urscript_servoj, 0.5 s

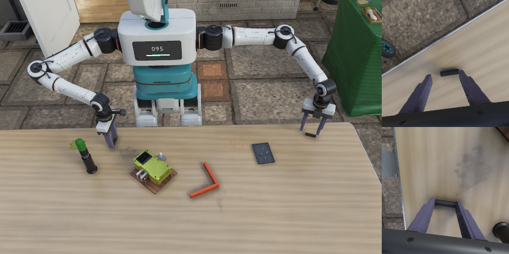R joints 71 62 -95 128 -110 79 -13, 328 -240 20, 0 0 -100, 99 -15 0, 50. L joints 83 93 -102 68 -82 72 -48, 301 697 43, 0 0 -100, 37 93 0, 64. Torso joints 331. Base. Camera 1278 155 1173, -67 -2 -75, 1 100 -3
servoj([1.2470, 1.0880, -1.6523, 2.2424, -1.9204, 1.3816, -0.2267]) # right
rq_move(156) # right
servoj([1.4490, 1.6263, -1.7859, 1.1878, -1.4318, 1.2594, -0.8428]) # left
rq_move(128) # left
set_torso([0.331])
set_base([0.000, 0.000, 0.0000])

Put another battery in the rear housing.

servoj([1.2704, 1.0884, -1.6323, 2.2544, -1.8878, 1.4084, -0.2245]) # right
rq_move(168) # right
set_base([0.000, 0.000, 0.0002])
